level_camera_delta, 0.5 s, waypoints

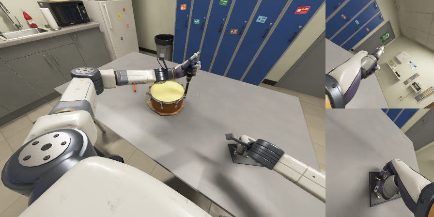R 379 554 222, 0 100 0, 59 0 81, 4, tips 17 33 106, 18 62 108, 6 44 74, -10 40 66, -21 39 59. L 195 261 499, 83 -11 -54, -52 15 -84, 0, tips 66 -95 80, 22 -40 73, 5 -39 72, -11 -36 70, -28 -40 71. Base. Head 32 48. Camera 564, 0 74 67, 100 0 0

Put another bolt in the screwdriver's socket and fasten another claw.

R500500499500500500499t500500500i500500500m500500500r500500500l500500500 L500487499501500500500t498499500i500500496m500498496r500498496l500500498 B500500500
